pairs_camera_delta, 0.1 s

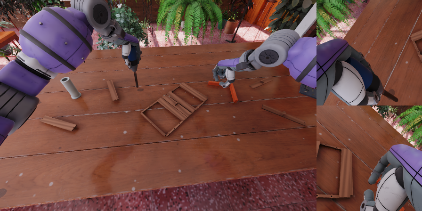R 257 -94 530, 0 64 77, -29 -73 61, 5, tips 17 33 107, 18 61 108, 7 44 74, -10 40 66. L -104 -175 516, -1 64 76, -50 66 -56, 28, tips 16 -26 124, 21 -70 125, 4 -69 124, -12 -67 122. Base. Head -5 50. Camera 480, 0 -64 -77

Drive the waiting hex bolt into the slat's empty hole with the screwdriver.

R: position x=+0 y=+0 z=+0 rotation rx=+0.0 ry=-0.1 rz=+0.0 grip=-1 thumb thumb_x=+0 thumb_y=+0 thumb_z=+0 index index_x=+0 index_y=+0 index_z=+0 middle middle_x=+0 middle_y=+0 middle_z=+0 ring ring_x=+0 ring_y=+0 ring_z=-1 | L: position x=+50 y=+8 z=+6 rotation rx=+0.2 ry=+4.8 rz=+5.7 grip=-15 thumb thumb_x=+4 thumb_y=-28 thumb_z=-10 index index_x=-1 index_y=+17 index_z=-5 middle middle_x=+1 middle_y=+6 middle_z=-2 ring ring_x=+0 ring_y=+0 ring_z=+0 | base forward=+0 left=+0 turn_left=+0.0 | head pan=-0.1 tilt=+0.0
